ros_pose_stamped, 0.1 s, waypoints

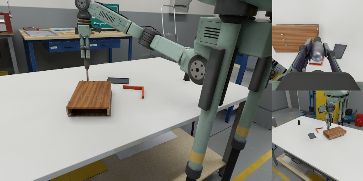R 797 251 222, -1 0 -100, 87 -49 -1, 33. Base. Camera -174 598 460, 75 -53 -40, -56 -83 5
pose: {position: {x: 0.7969, y: 0.2509, z: 0.2222}, orientation: {x: -0.862, y: -0.506, z: 0.002, w: 0.002}}
gripper: {position: 0.0332}
base: {forward: 0.0000, left: 0.0000, turn_left: 0.000}

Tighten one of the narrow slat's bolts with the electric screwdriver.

pose: {position: {x: 0.7977, y: 0.2510, z: 0.2195}, orientation: {x: -0.862, y: -0.506, z: 0.003, w: 0.002}}
gripper: {position: 0.0149}
base: {forward: 0.0000, left: 0.0002, turn_left: 0.000}
